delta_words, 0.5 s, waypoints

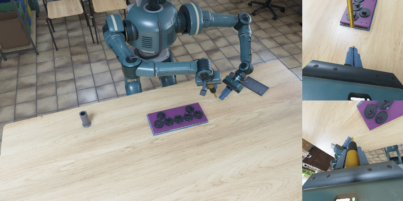R 306 808 767, 40 87 30, -92 36 18, 30. L 414 977 842, -56 70 -43, -39 23 89, 2. Base. Camera 1031, 1 77 64, 100 -1 0

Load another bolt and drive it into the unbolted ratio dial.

R up 1 tipaway 0 close 30 L left 21 up 2 near 8 tipaway 9 ccw 13 tipleft 11 close 2 B500500500
